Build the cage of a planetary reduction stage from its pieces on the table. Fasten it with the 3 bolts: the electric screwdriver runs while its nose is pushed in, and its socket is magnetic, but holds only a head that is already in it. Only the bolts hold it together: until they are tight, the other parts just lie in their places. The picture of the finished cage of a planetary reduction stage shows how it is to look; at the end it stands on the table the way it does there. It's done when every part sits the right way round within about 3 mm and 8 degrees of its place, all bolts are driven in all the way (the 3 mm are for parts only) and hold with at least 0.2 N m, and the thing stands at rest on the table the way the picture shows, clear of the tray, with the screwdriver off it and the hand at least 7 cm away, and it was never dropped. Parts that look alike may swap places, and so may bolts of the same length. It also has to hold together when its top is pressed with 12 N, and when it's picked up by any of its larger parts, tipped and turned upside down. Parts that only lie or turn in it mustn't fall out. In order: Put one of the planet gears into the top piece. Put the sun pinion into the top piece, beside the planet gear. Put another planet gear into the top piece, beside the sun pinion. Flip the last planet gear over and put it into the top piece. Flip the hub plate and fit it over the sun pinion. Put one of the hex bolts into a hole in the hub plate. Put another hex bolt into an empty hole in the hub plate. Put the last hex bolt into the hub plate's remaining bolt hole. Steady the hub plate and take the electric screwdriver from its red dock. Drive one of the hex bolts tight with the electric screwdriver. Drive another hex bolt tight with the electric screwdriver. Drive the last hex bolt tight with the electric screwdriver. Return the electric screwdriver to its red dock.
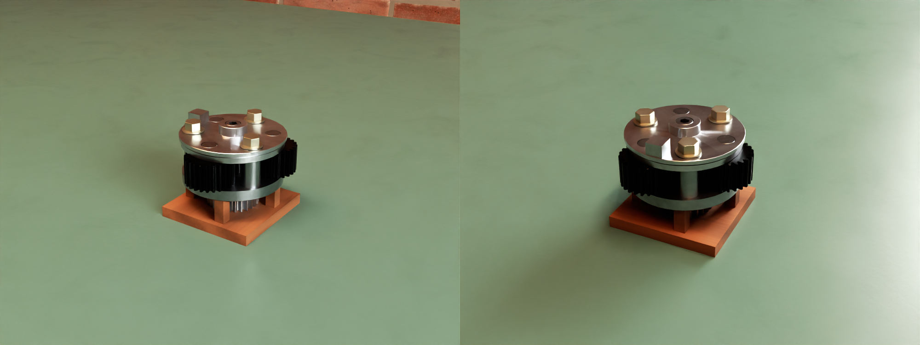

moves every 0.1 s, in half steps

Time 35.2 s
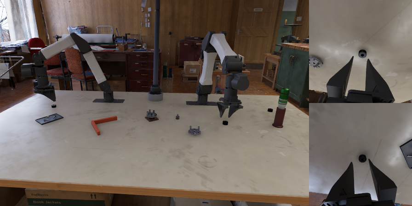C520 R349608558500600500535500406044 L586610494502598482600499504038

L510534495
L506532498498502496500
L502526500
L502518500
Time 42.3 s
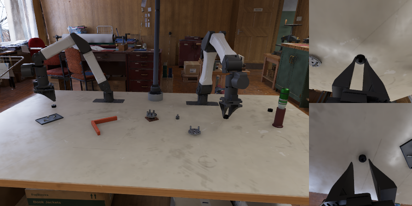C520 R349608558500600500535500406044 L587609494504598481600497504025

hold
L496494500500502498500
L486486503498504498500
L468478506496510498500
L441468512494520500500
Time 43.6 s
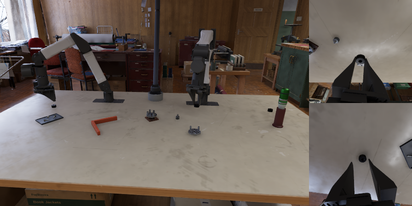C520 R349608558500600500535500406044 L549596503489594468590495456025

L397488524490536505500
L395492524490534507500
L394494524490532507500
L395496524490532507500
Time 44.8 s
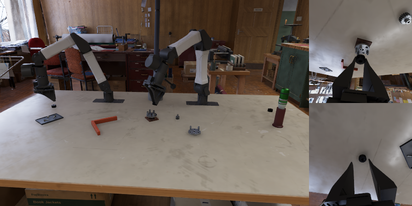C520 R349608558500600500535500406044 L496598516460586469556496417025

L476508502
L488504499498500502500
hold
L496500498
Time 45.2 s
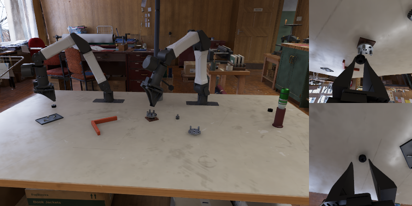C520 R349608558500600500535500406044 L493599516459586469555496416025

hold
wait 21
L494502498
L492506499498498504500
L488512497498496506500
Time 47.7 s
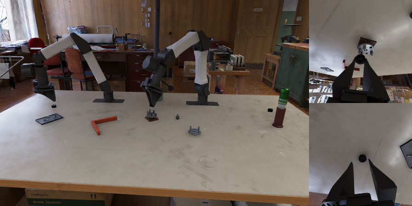C520 R349608558500600500535500406044 L493600517458585469555497416025

L488516497500494506500
L488516497
L490512499500496504500
hold
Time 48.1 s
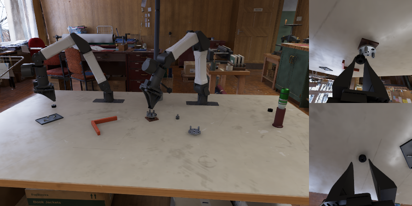C520 R349608558500600500535500406044 L491603516457584469557499418025

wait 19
L498502498
hold
L496504500
L496506500
L496506500
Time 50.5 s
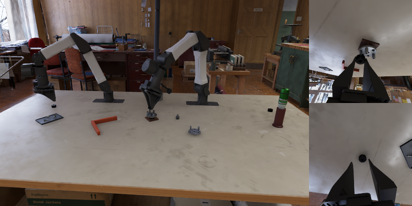C520 R349608558500600500535500406044 L491604517457584469557499418025

L496506498
L496504496
L496502494
L496502494
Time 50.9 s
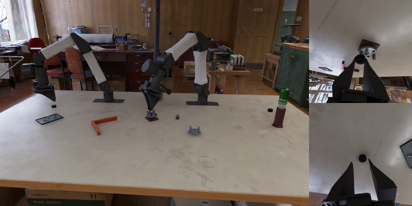C520 R349608558500600500535500406044 L491604516457584468557499418025

L494500494500500500500
L494500494504500496500
L494502496507500489500
L494502496513500481500
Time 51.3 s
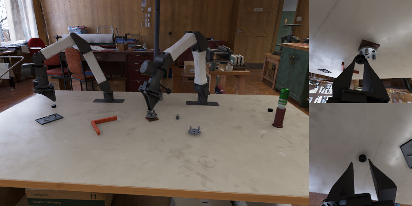C520 R349608558500600500535500406044 L491605516460587471557499418025

L496504498516500477500
L496506498518500475500
L498506498518500479500
L498504500515500483500
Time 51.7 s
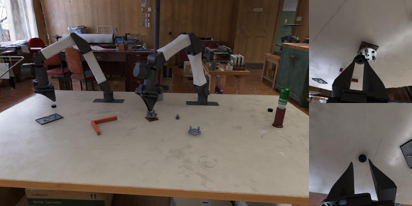C520 R349608558500600500535500406044 L490606516475595481557499418025

L500502500509500489500
L500502500
hold
hold
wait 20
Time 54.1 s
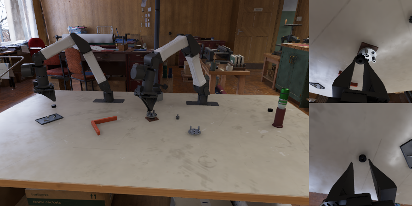C520 R349608558500600500535500406044 L490606516479597485557499418025

L498504500502500498500
L498508502504500496500
L498512502506500494500
L498514502
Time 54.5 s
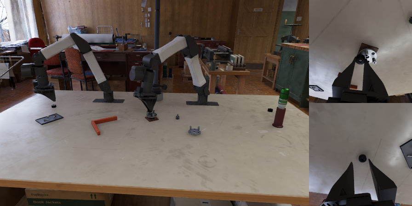C520 R349608558500600500535500406044 L490608516482597487557499418025

L498516502
L498514500502498498500
L496510500
L496506500500500500514
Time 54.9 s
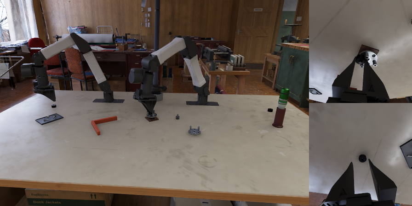C520 R349608558500600500535500406044 L490610516484598488557499418029

L498502500500500502505
L498502500500500502495
hold
L498496500
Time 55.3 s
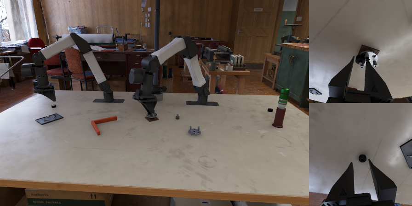C520 R349608558500600500535500406044 L490610516483598487557499418034

L498490500500500500496
L498478500
L498462500
L498458500
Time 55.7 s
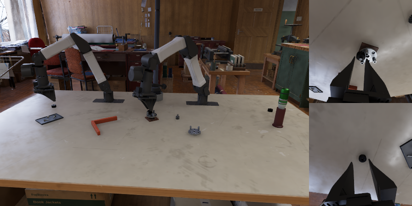C520 R349608558500600500535500406044 L490606516483598487557499418030

L500464502
L500476502
hold
hold
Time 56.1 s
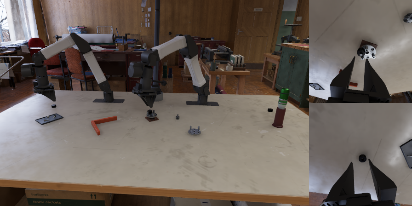C520 R349608558500600500535500406044 L490602516483598488557499418030

hold
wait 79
L502496500500498500495
L512488499502496500500
L526482498502492498500
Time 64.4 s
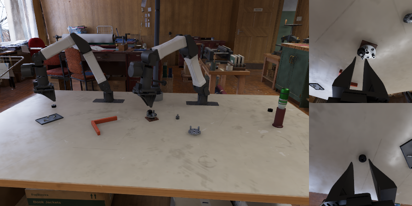C520 R349608558500600500535500406044 L490601516484598488557499418025

L558478494504486494500
L587482489507478491500
L607494486509470489500
L611506484509468489500
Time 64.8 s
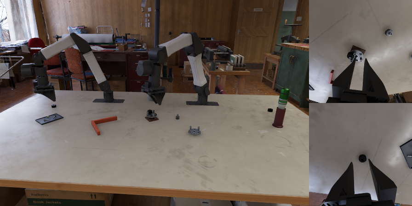C520 R349608558500600500535500406044 L504599514490599490567499426025

L605516486507468489500
L595524489507470491500
L575528490507474491500
L558530492506478494500
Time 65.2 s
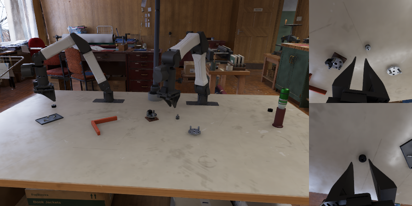C520 R349608558500600500535500406044 L522603511498600494579498439025

L538524493
L524518496502490498500
L512510497
L504504498
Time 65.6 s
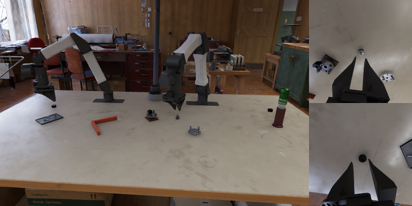C520 R349608558500600500535500406044 L527606511500600496583498445025

hold
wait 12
L500502498498500500494
L500504498498506500500
L500506500500514500500
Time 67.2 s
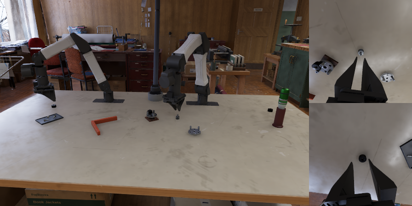C520 R349608558500600500535500406044 L527607511500600495583498444019

L500510500500524500500
L500514500500532500500
L498516500500536500500
L498516502500536500500
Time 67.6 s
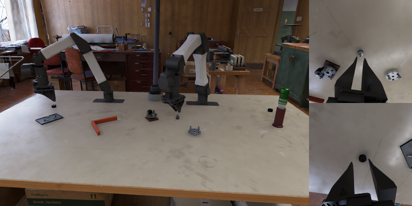C520 R349608558500600500535500406044 L527609511499600496572498430019

L498518502500528500500
L498520502500520500500
L498520500
L500518500
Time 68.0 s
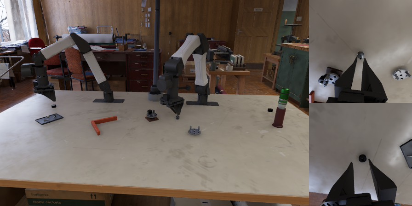C520 R349608558500600500535500406044 L527612511499600495561497421019

L500514500
L500510500
L498506500
hold
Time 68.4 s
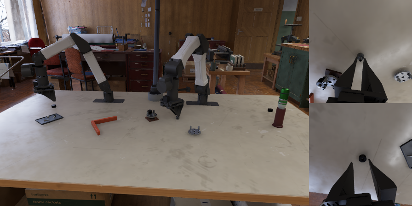C520 R349608558500600500535500406044 L527614511499600495561497421019

L500502500500502500495
hold
L500502500500502502496
hold
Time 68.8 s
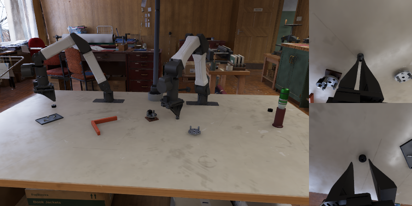C520 R349608558500600500535500406044 L528614511499600495561497421009

L498500500500502500497
L498500500500500500500
hold
hold
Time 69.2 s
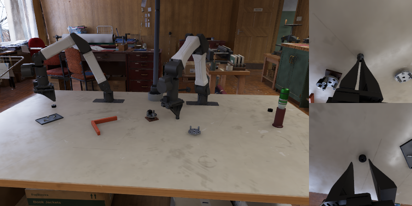C520 R349608558500600500535500406044 L527614511499600495561497421007

L500500500500500500497
L500496500
L498490500
L498476500
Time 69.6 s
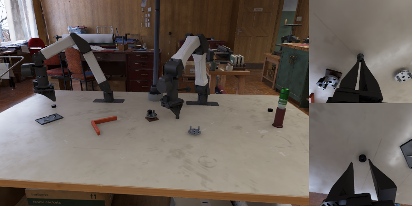C520 R349608558500600500535500406044 L527613511499600495561497420007

L500460502
L500454502
L500462502
L500476502
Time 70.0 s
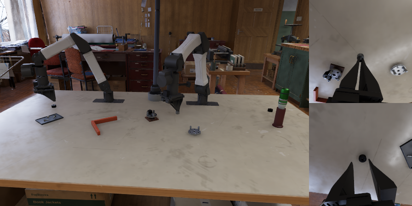C520 R349608558500600500535500406044 L527606511499600495560497420007

hold
L500494502
hold
hold
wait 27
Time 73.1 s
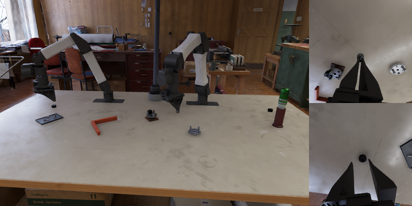C520 R349608558500600500535500406044 L527605511499600495560497420007

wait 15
L498496502
L492488501
L480478500500498500500
L456468499500496500500
